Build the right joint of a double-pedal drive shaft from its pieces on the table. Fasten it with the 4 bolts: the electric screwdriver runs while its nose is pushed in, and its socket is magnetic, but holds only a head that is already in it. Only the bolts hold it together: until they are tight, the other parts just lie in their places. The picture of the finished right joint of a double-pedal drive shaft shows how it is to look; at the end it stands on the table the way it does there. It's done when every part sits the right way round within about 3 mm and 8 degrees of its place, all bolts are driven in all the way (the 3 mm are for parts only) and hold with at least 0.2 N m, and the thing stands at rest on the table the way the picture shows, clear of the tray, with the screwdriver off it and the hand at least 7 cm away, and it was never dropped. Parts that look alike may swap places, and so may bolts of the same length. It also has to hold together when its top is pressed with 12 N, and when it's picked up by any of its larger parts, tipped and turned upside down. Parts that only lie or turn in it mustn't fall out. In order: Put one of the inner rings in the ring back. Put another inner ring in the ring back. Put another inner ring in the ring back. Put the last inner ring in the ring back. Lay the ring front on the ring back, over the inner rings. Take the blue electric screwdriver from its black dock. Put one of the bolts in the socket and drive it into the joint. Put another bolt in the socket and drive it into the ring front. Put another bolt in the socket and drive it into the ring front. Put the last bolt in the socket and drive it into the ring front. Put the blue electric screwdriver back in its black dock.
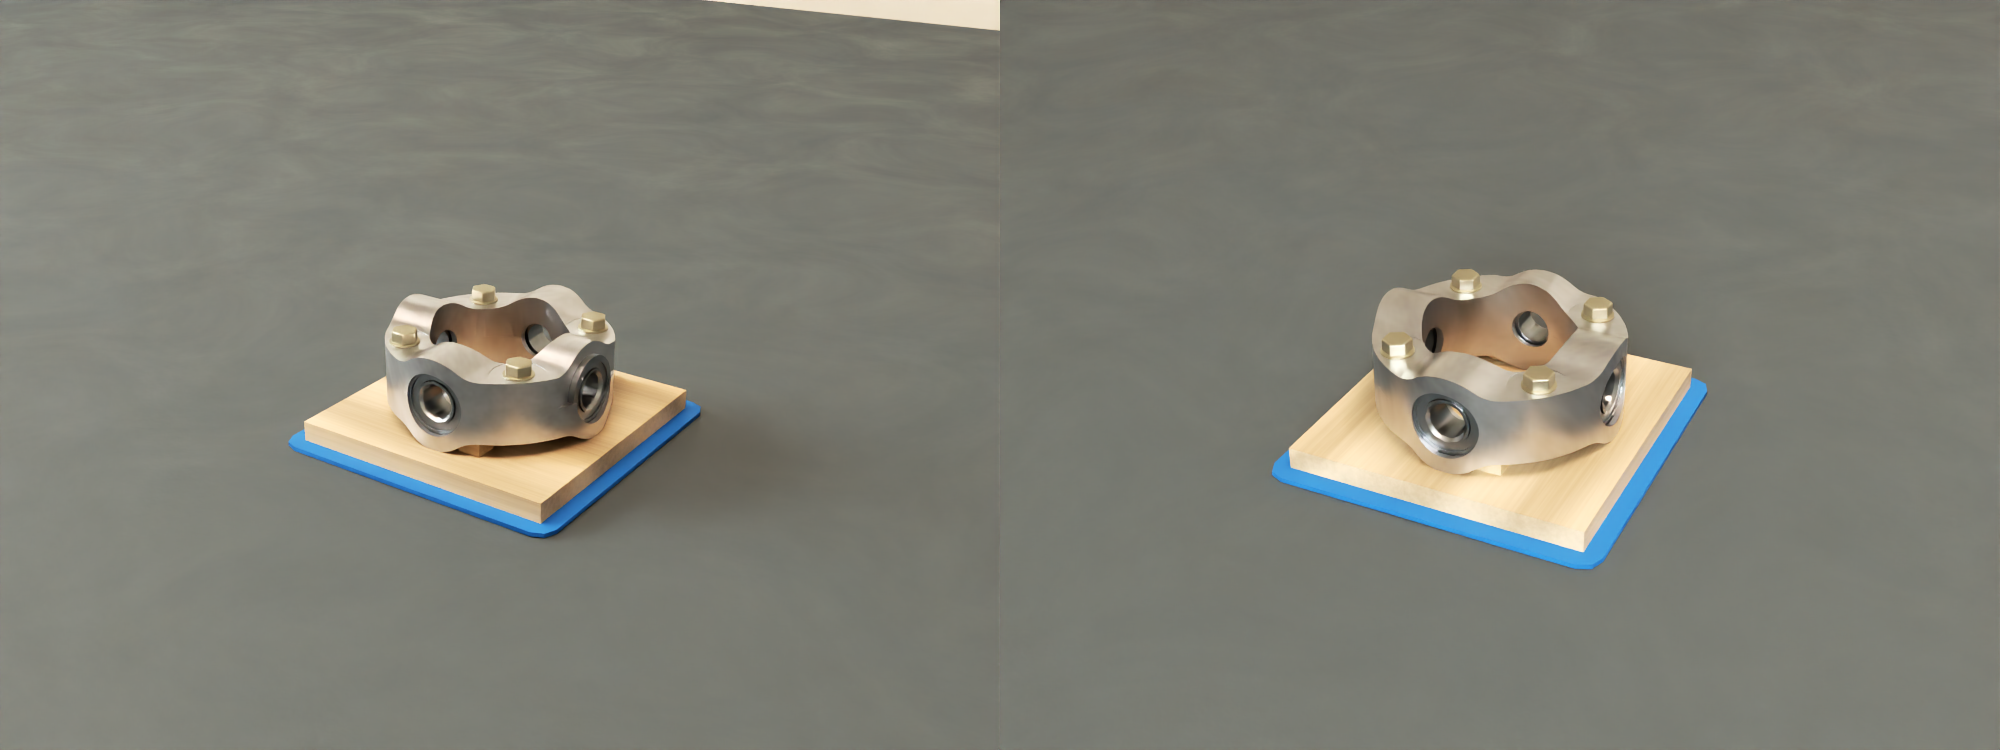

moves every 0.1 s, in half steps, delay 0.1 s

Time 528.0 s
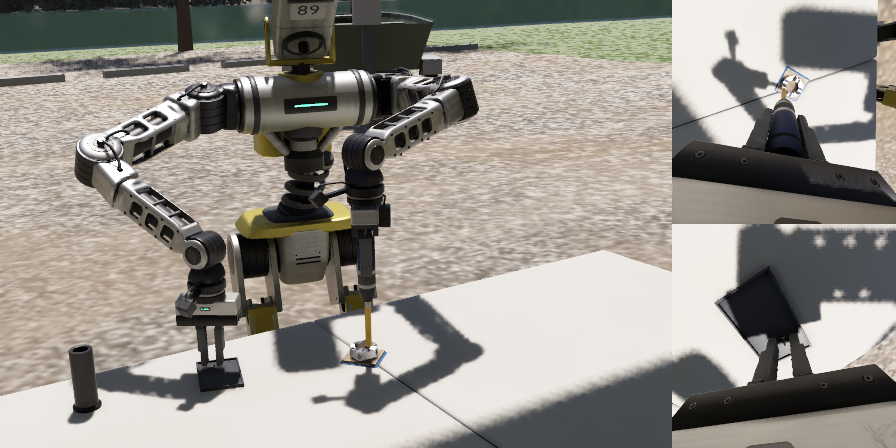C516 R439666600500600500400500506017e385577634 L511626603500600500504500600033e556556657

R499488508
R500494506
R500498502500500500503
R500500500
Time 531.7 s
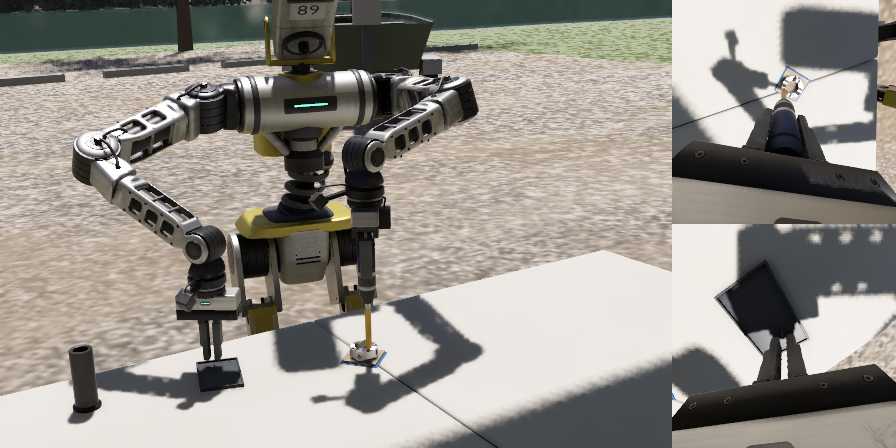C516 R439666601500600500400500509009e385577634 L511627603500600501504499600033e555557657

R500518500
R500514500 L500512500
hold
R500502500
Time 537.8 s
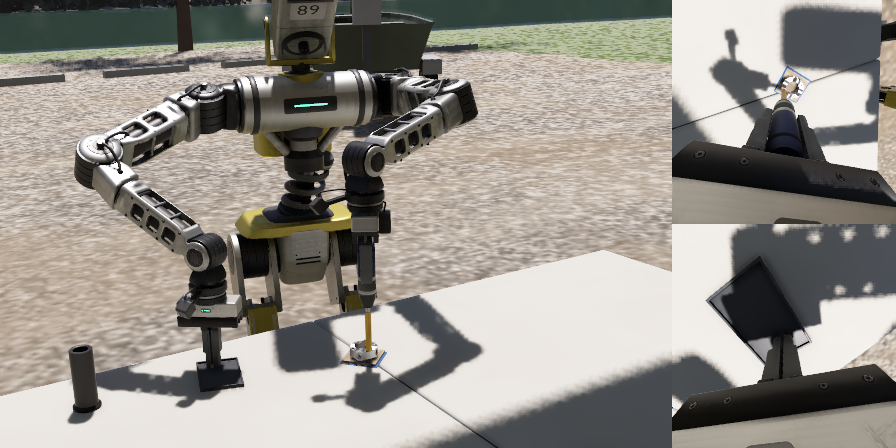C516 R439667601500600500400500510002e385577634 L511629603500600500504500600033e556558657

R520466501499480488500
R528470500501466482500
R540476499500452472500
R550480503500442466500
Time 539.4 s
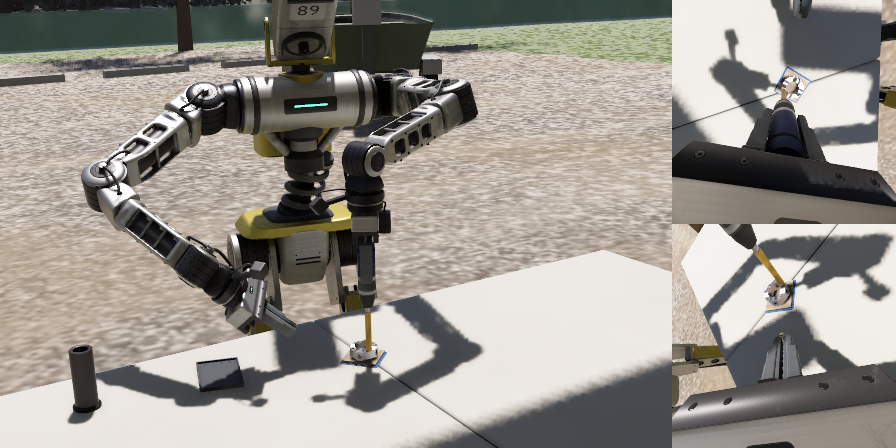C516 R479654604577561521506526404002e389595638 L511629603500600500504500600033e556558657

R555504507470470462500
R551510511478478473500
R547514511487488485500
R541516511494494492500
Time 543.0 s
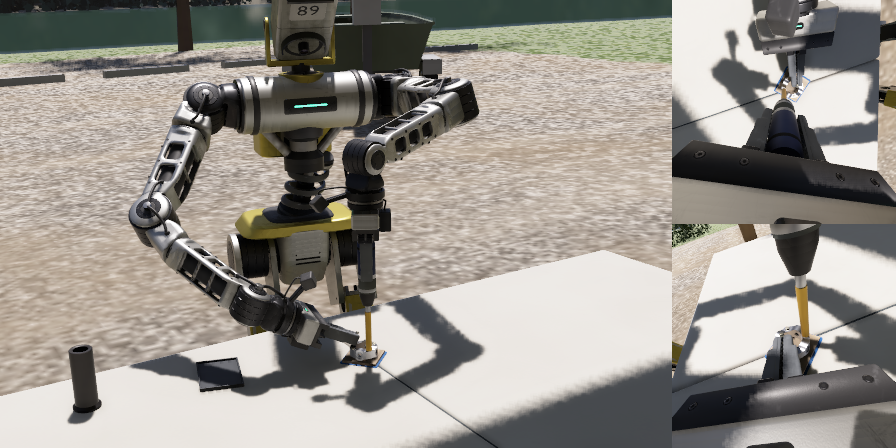C516 R505661610586544528531500405002e408609638 L511627603500600500504500600033e556557657

R496496498 L496458500e498472502
R494488494502500496500 L486456499
R490482493505500486500 L478458499
R483482489508500475500 L468464504
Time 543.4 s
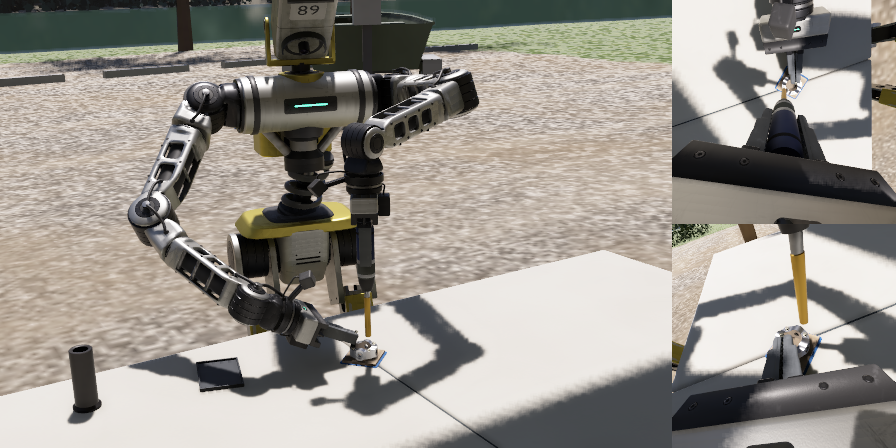C516 R504659609587540528531500405002e408609639 L508617603500600500504500600033e555552657

R481482487510500467500 L464470504
R481484487512500463500 L466480504
R485488489512500465500 L470486504
R489494491508500475500 L478490503
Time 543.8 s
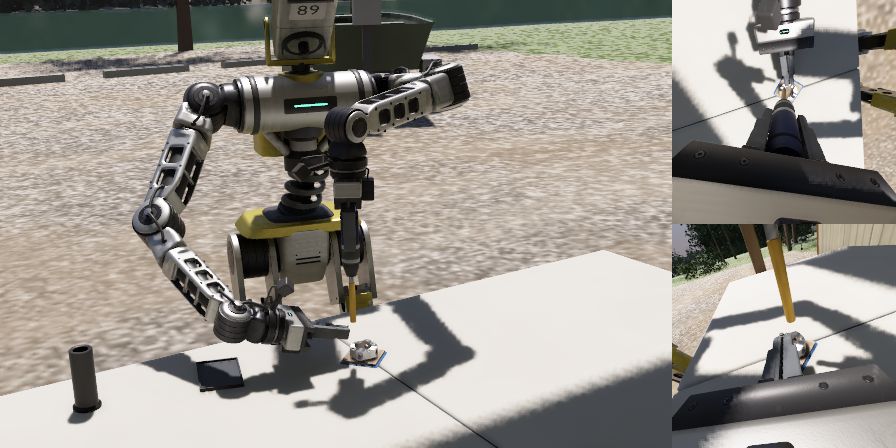C516 R500656606594518530531500405002e412614642 L502613604500600500504500600033e550550656

R494496494505500486500 L486492503
L494496500
hold
hold
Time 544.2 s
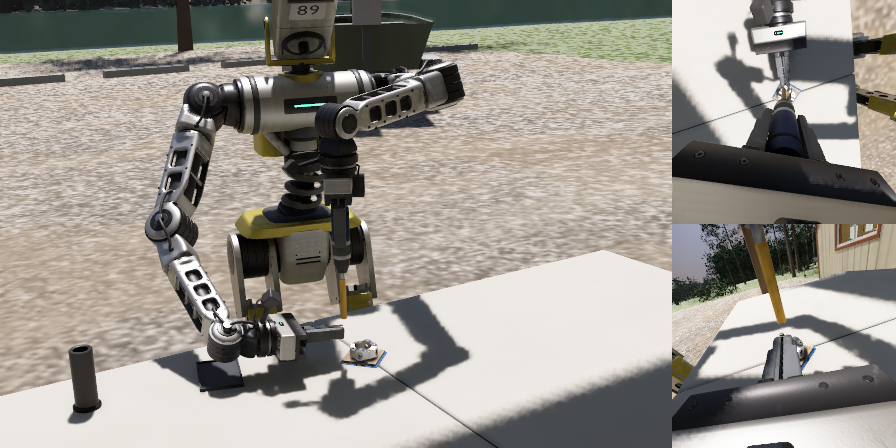C516 R499655605595508531531500405002e415615642 L499612604500600500504500600033e549549656

hold
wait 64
L498500500
L496504502
L494508502
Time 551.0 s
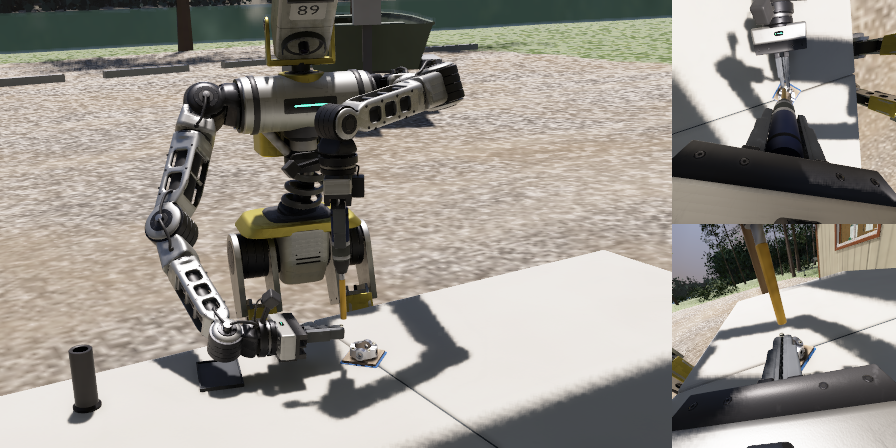C516 R499655605595508531531501405002e415615642 L499613604500600500504500600033e549549656

L492512502
L494512502
L496510502
R500498500 L498510502
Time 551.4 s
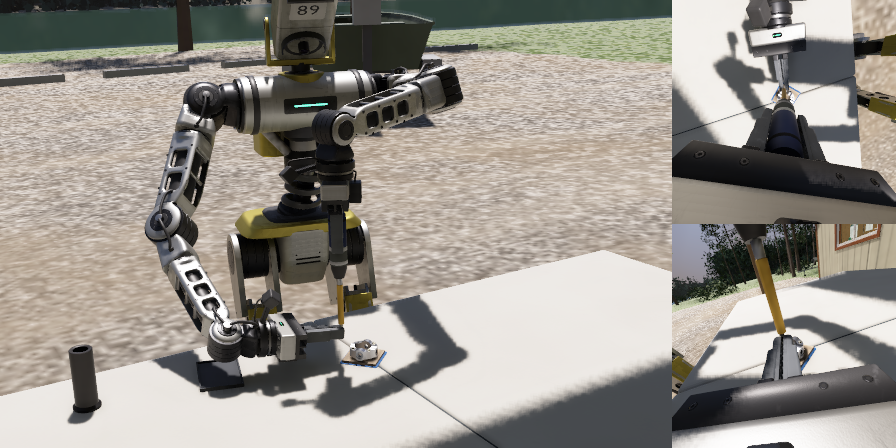C516 R499655605595508531531501405002e415615642 L498615605500600500504500600033e548551656

L500510502
R502496500500500498500 L500512502
L502512502
L502510502
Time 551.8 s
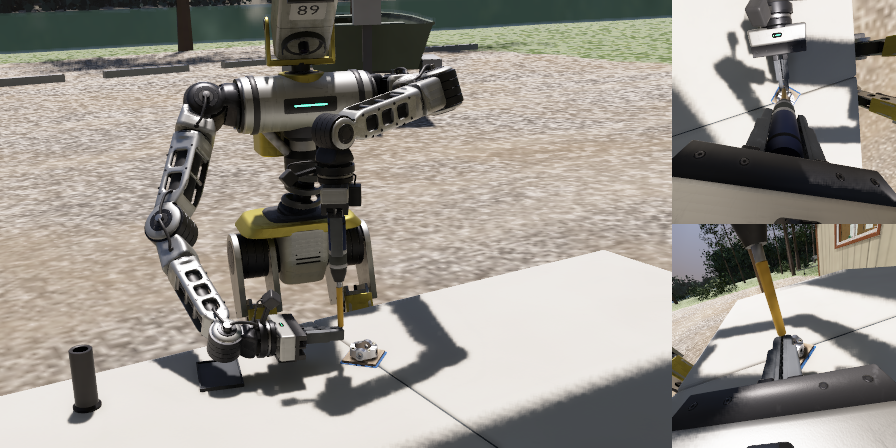C516 R499656605595509531531500405002e415615642 L498617605500600500504500600033e548551655

hold
hold
R500494500
L500502502
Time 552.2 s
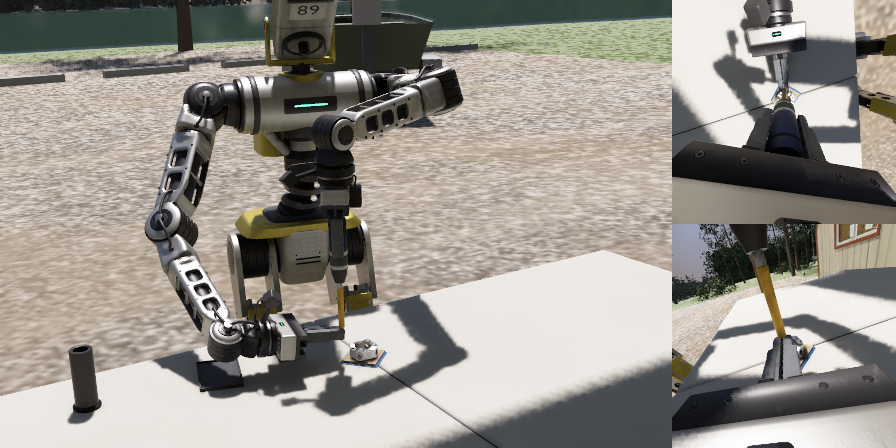C516 R499655605595508530531500405001e415615642 L498617605501600500504500600033e548552655

L500496504
L500494504
hold
hold
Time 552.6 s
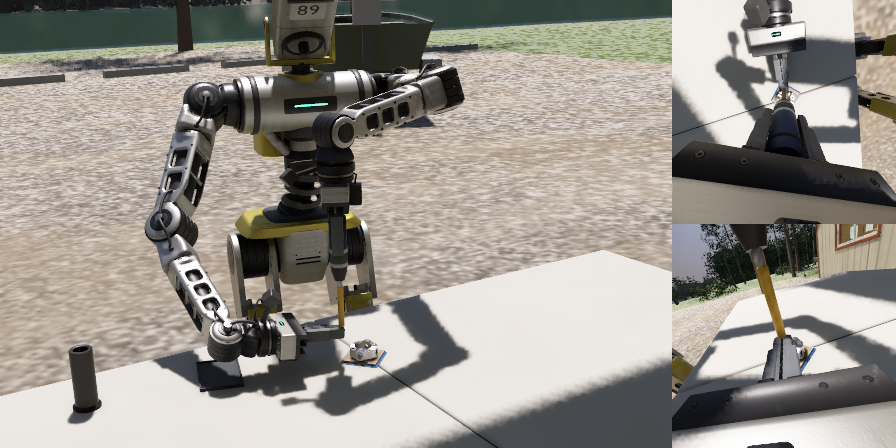C516 R499655605595508531531500405001e415615642 L498616605501600500504500600033e549551656

hold
hold
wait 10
R500500500500500500514
R500500500500500500511
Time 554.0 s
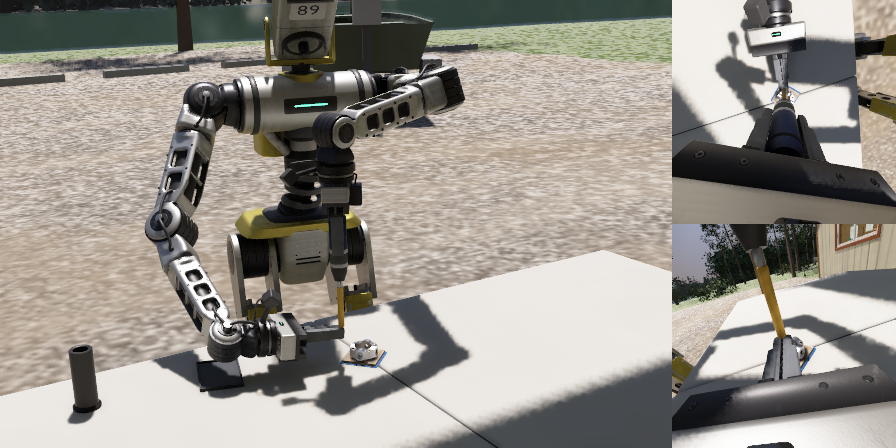C516 R499655605595508531531500405001e415615642 L498616605500600500504500600033e549551656

hold
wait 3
R498500498
R494500496
R490500495500500502503
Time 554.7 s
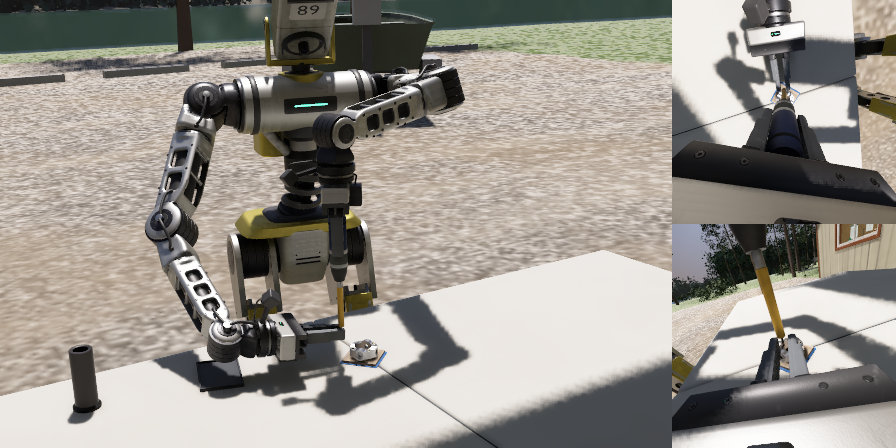C516 R499655605595508531531500405012e415615642 L498616606500600500504500600033e549551656

R485502491498500506500 L504498506
R487502491495500512495 L511500513
R497504490491500523500 L521502523
R507506490490500531500 L528504530
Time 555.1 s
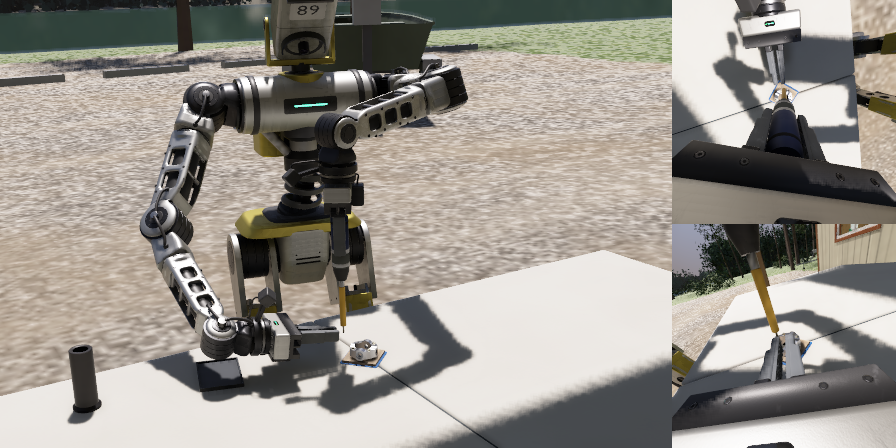C516 R497656603594518530531500405007e412612641 L500617608500600500504500600033e553551657

R517508491488500535500e485464477 L528510530
R522508493488500535500 L522516525
R516506495492500527500 L515522515
R508504498495500516503 L508522507
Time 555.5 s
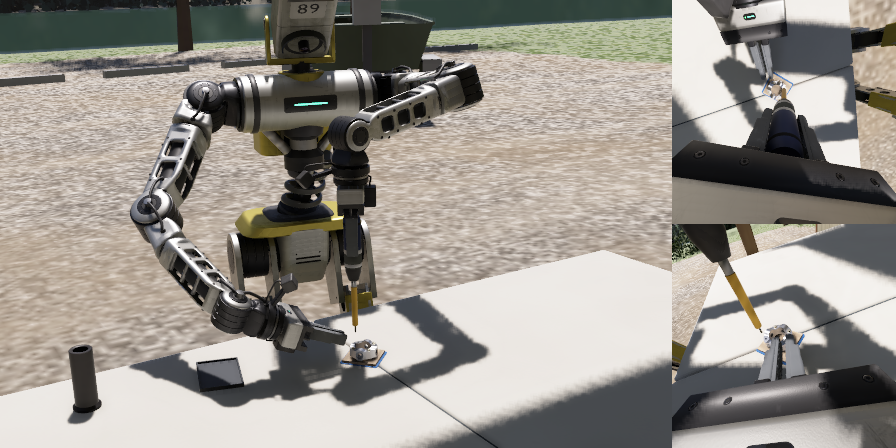C516 R500657601586543528531500405007e410606636 L506621613500600500504500600033e559551659

R504502498496500506503 L502514502
R502500500498500502497 L500508500
R500500502500500500500
hold
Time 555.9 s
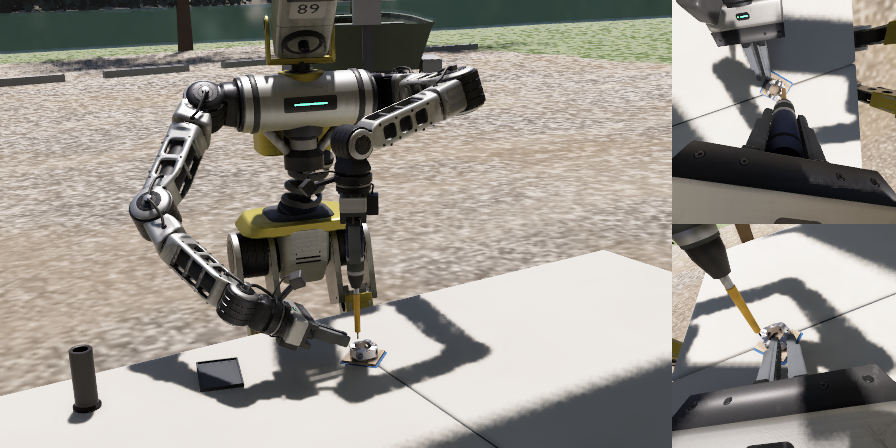C516 R501657601585545527531500405010e409605636 L506623614500600500504500600033e560552659

hold
hold
hold
hold
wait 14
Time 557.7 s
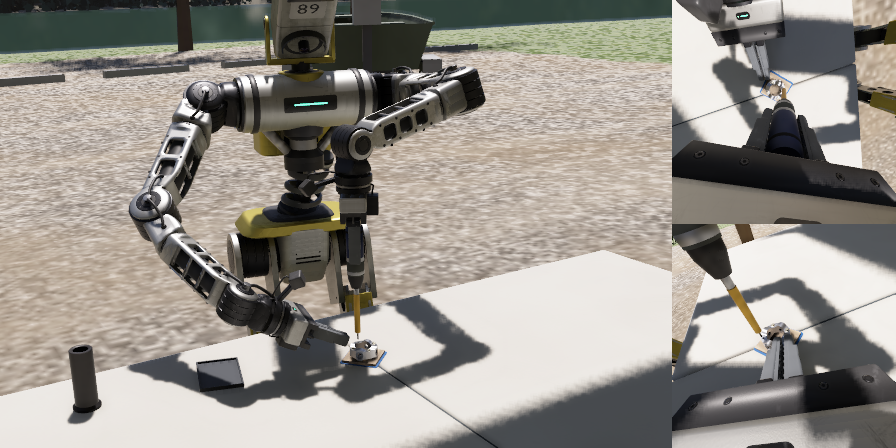C516 R501657601585544527531500405003e409605636 L506623614500600500504500600033e560552659

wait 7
L500500500
L500502498
hold
L500502500
L500502500
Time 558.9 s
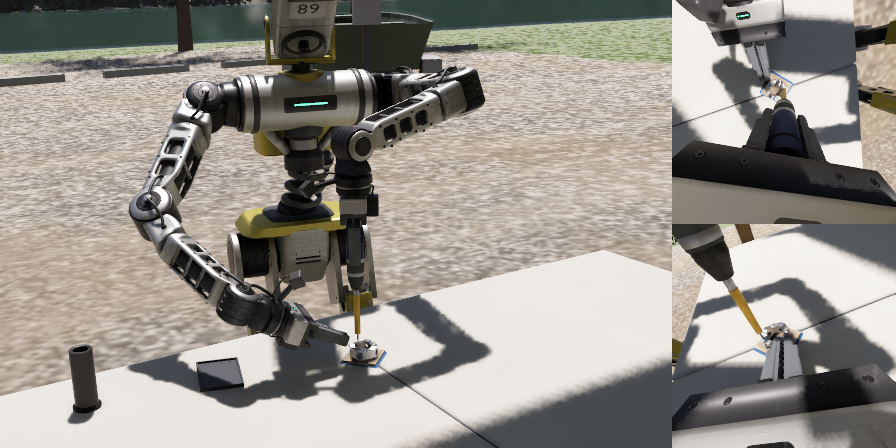C516 R501657601585544527531500405003e409605636 L506624613500600500504500600033e559553659

L500502500
L500502500
L500504500
hold
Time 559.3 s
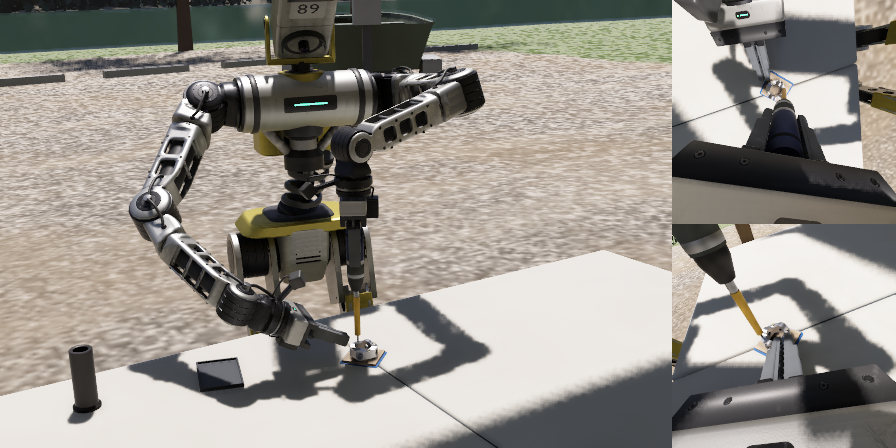C516 R501657601585544527531500405003e409605636 L506625613500600500504500600033e559553658

hold
hold
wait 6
L500502500
L498508500
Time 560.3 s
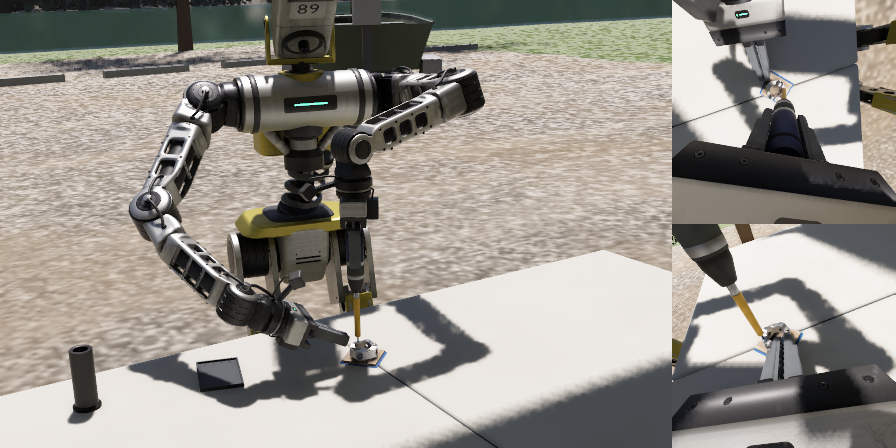C516 R501657601585544527531500405003e409605636 L506625613500600500504500600033e559553658

L498514500
L500514500
L502512500
R500500498 L500512502
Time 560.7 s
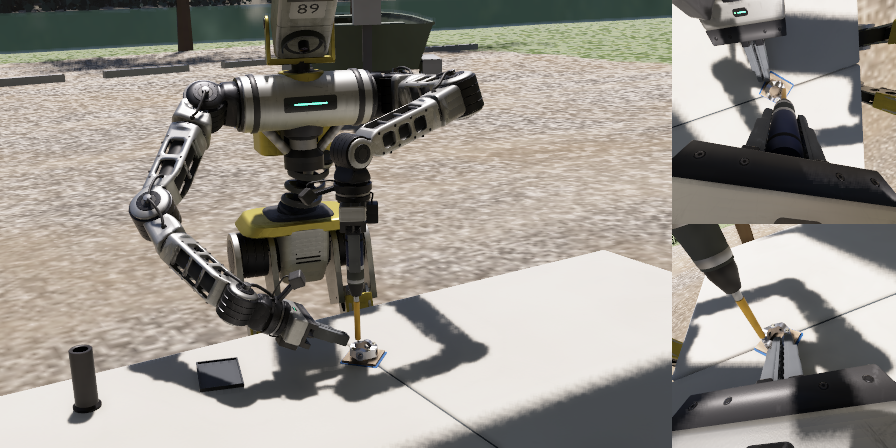C516 R501657601585544527531500405003e409605636 L506627613501600500504500600033e559555658

L500510500
L500508500
hold
hold
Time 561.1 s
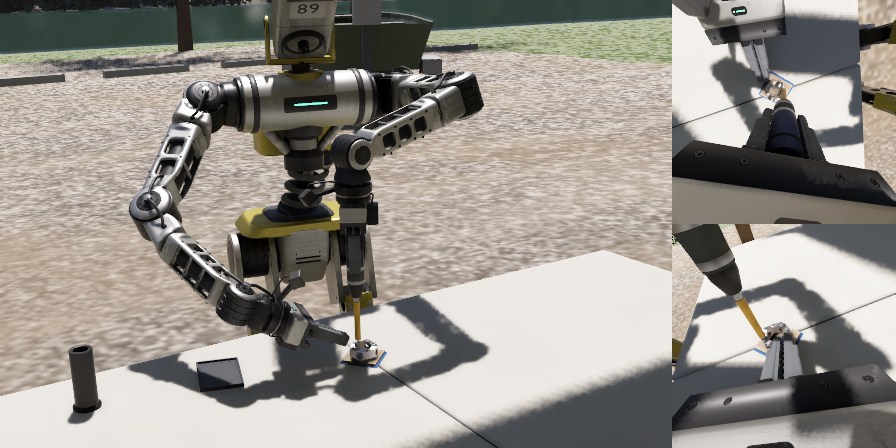C516 R501657601585544527531500405003e410605636 L506627613501600500504500600033e559555658

hold
hold
hold
hold
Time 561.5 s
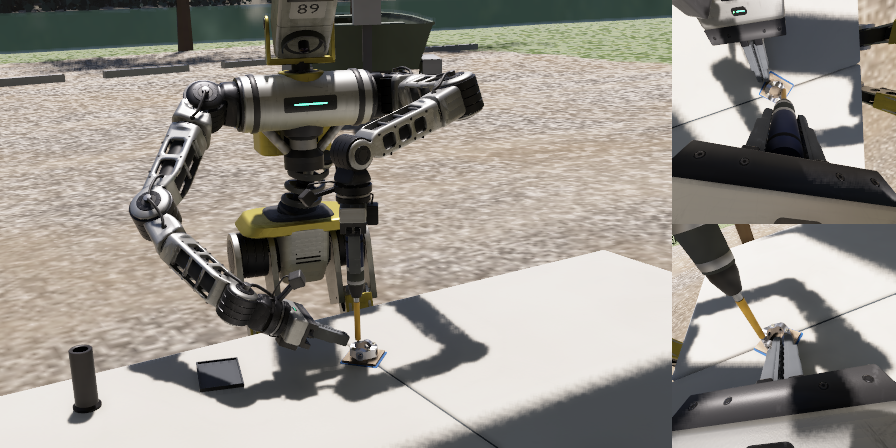C516 R501657601585544527531500405003e410605636 L506627613501600500504500600033e559555658

L500508500
hold
hold
L500508502
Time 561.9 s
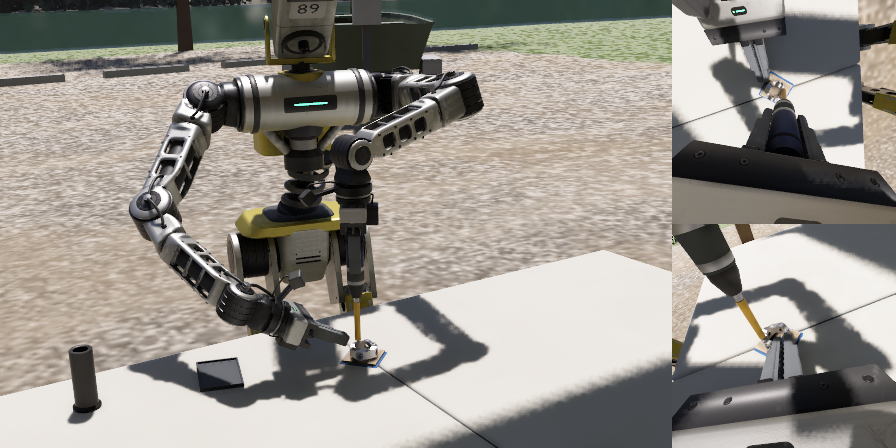C516 R501657601585544527531500405003e410605636 L506628613501600500504500600033e559555658

hold
L502508502
L502508500
hold
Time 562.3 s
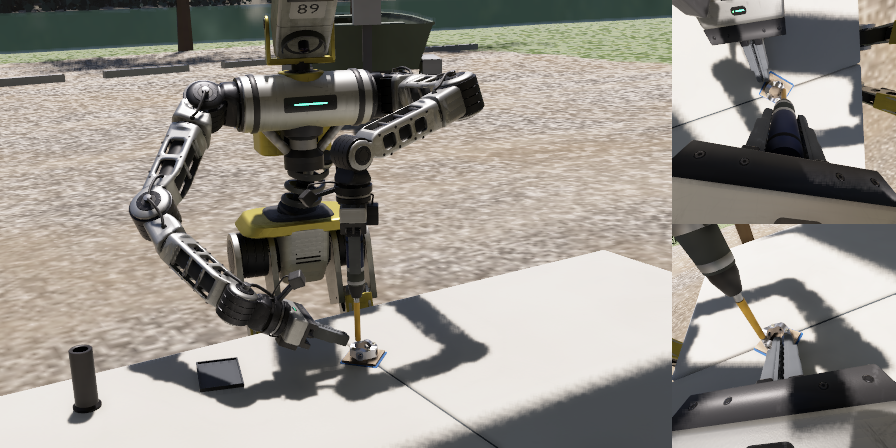C516 R501657601585544527531500405003e410605636 L506628613500600500504500600033e559555658

L500508500
hold
hold
hold
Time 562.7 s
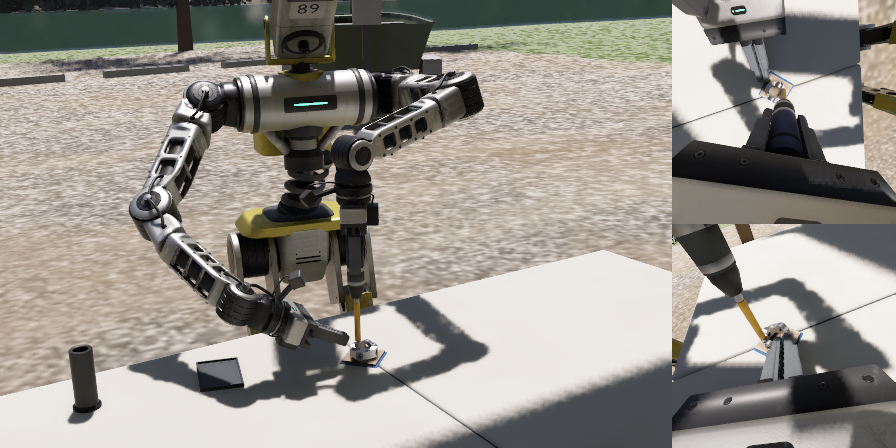C516 R501657601585544527531500405003e410605636 L506628613500600500504500600033e559555658

hold
hold
L500508500
hold
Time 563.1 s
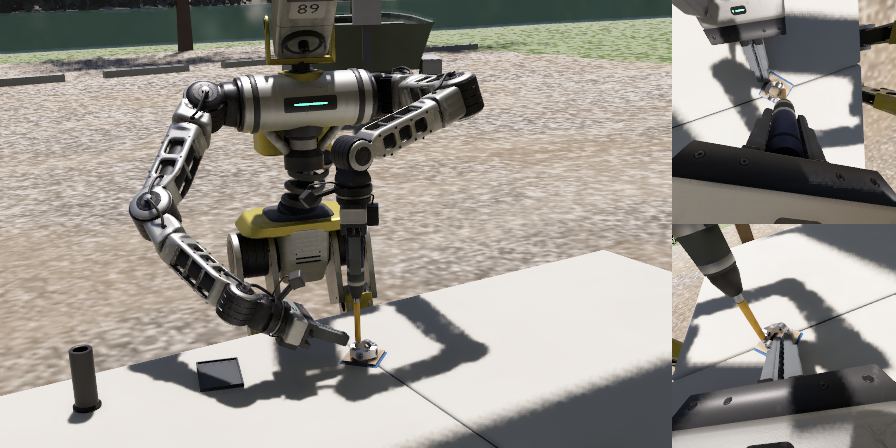C516 R501657601585544527531500405003e410605636 L506628613500600500504500600033e559555658

hold
L500508500
hold
hold
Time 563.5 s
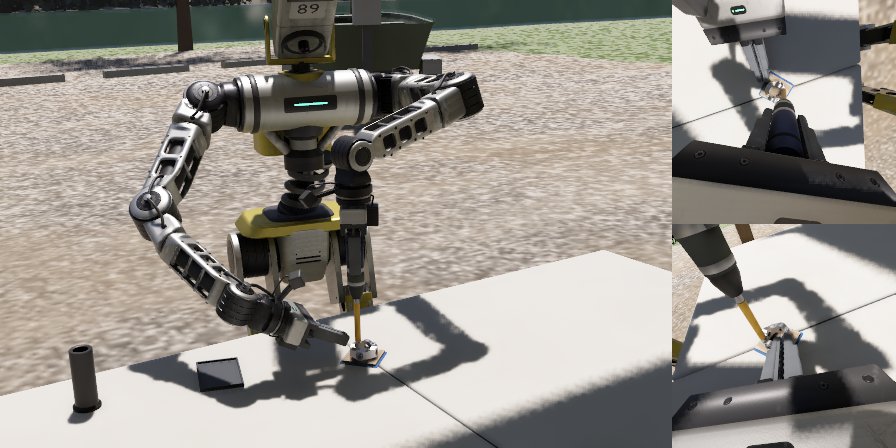C516 R501657601585544527531500405003e410605636 L506628613501600500504500600033e559555658

L500508500
hold
hold
L502510500
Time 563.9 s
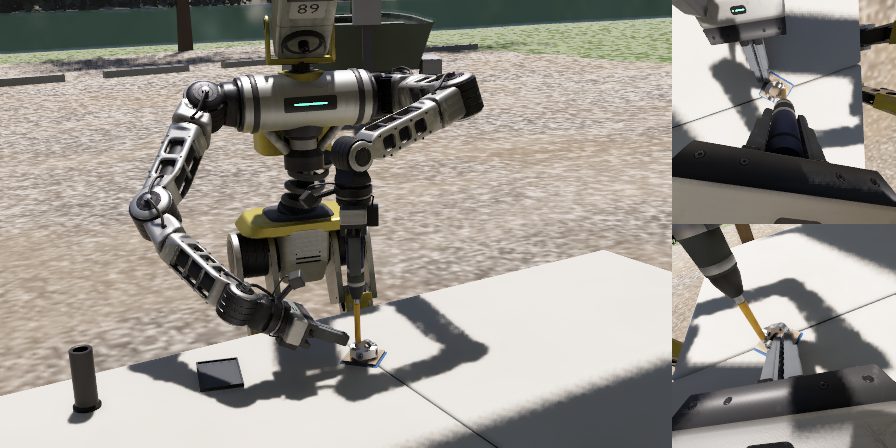C516 R501657601585544527531500405003e410605636 L506628613501600500504499600033e559555658

hold
L500508500
hold
L498510502
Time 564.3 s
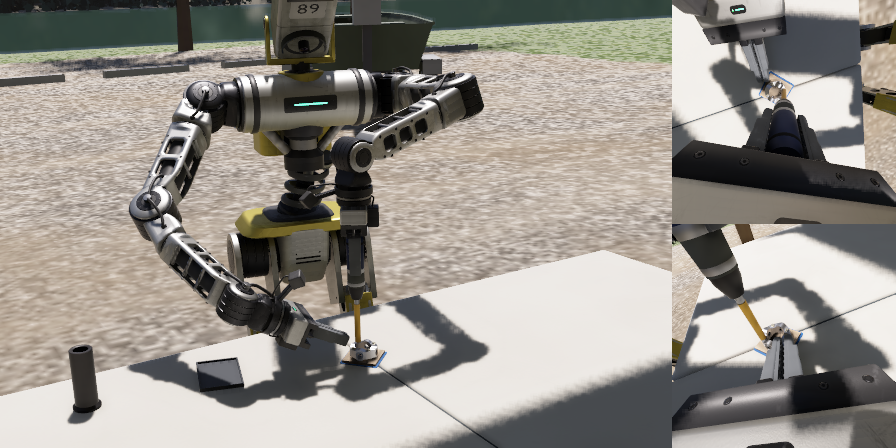C516 R501657601585544527531500405003e410605636 L506628613501600500504500600033e559555658

hold
hold
hold
hold
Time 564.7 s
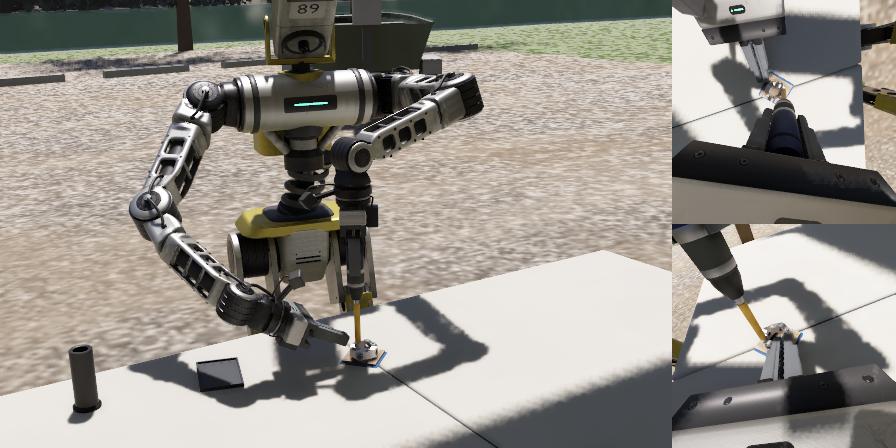C516 R501657601585544527531500405003e410605636 L506629613501600500504500600033e559555658

L500508500
hold
hold
hold
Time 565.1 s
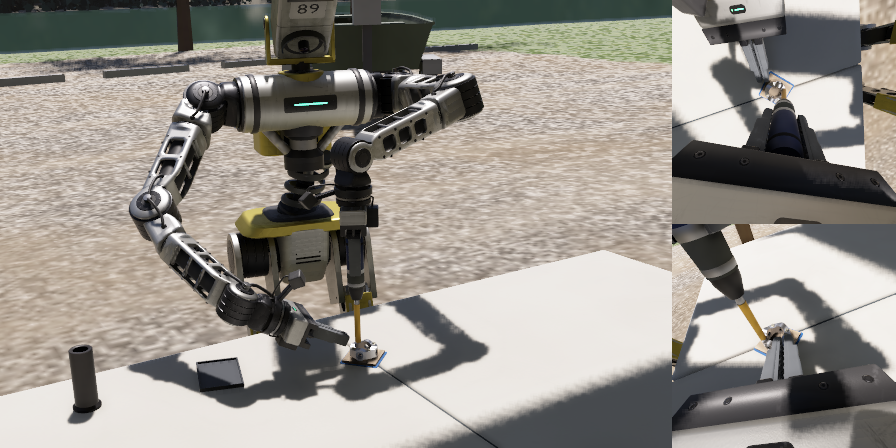C516 R501657601585544527531500405003e410605636 L506629613501600500504500600033e559555658

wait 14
R504502502
R512504503 L500506500
R522508507 L500504500
R531508508 L500502500
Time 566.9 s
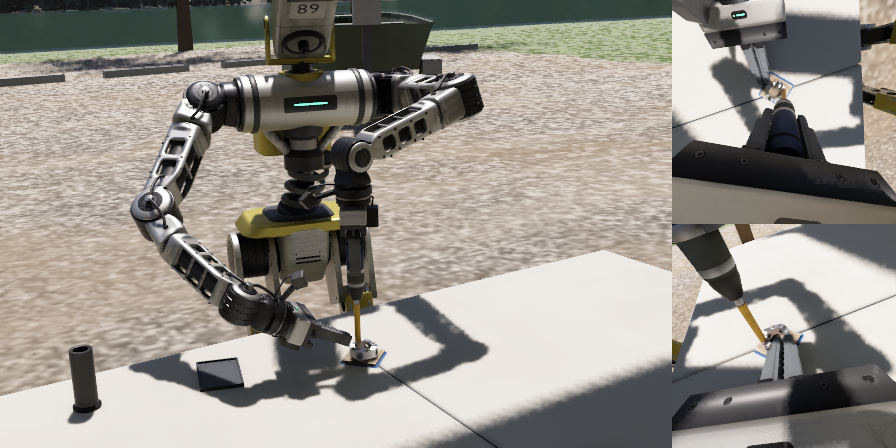C516 R504658602585544528531500405003e411605636 L506628613501600500504500600033e559555658

R529508508 L500502500
R520510507 L500502500
R512512503 L498500502
R506512504 L498498500
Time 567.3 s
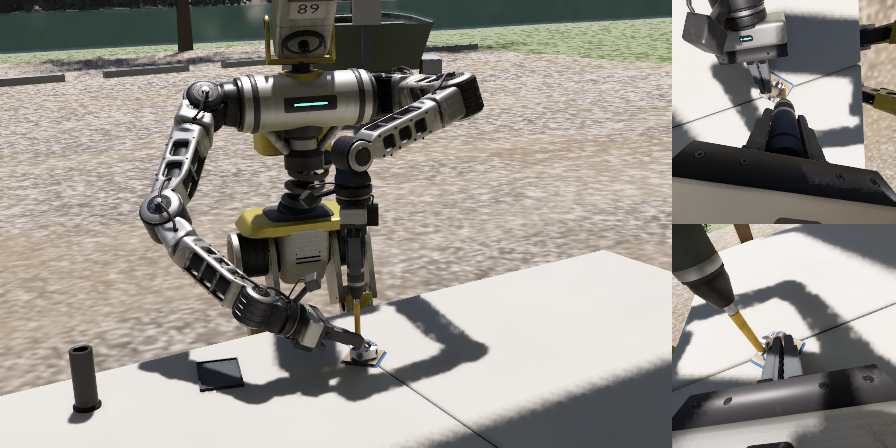C516 R508660603585544527531500405003e415607636 L506628613501600500504500600033e559555658

R502508502 L500498500
L500496500
L500492500
L500486500
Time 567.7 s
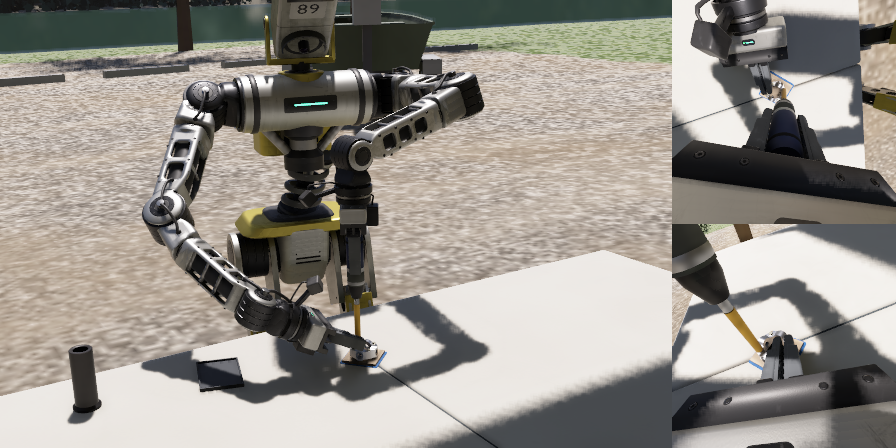C516 R508661603585544527531500405003e416607636 L506628613501600500504500600033e559555658

R498500500 L500476500
R498496500 L500466500
R494490498 L502462500
R486482495 L500460500
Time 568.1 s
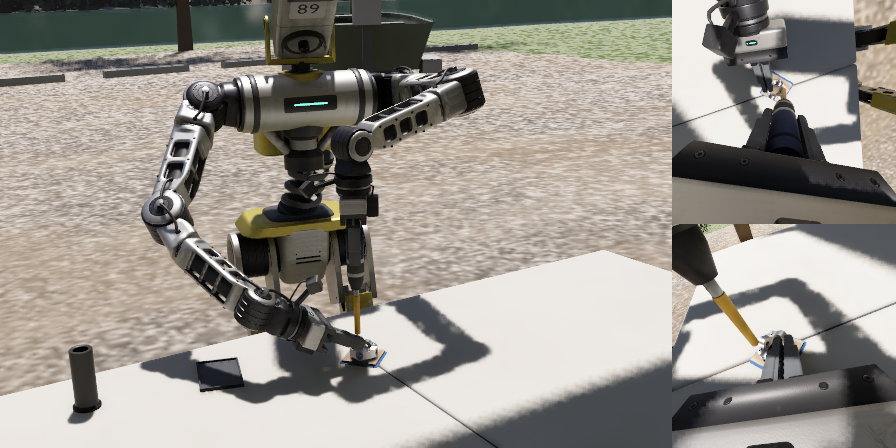C516 R507660603585545527531500405003e415607636 L506621613500600500504500600033e560552659

R473474492 L498466502
R461466490500500498500 L498474500
R455456493504500494511 L500484500
R460442501505500486500
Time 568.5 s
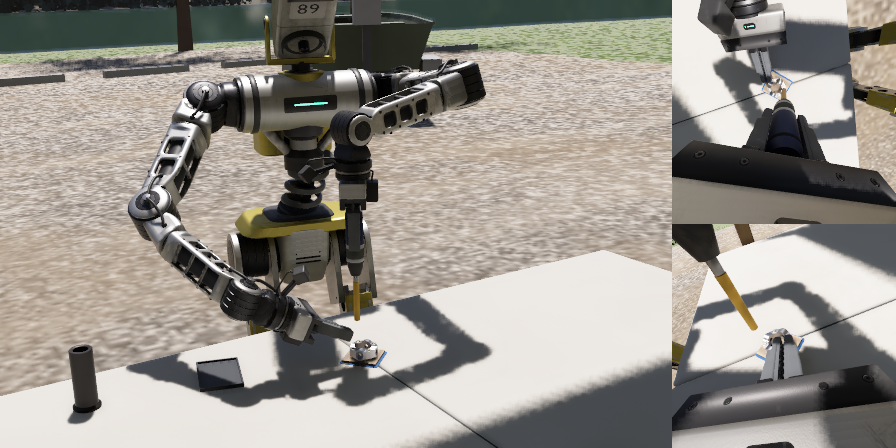C516 R500653602586543528530500405014e406604636 L506616613500600500504500600033e560549659

R469428510508500473521
R477412523512500463500
R488404529513500459515
R496406528514498461500
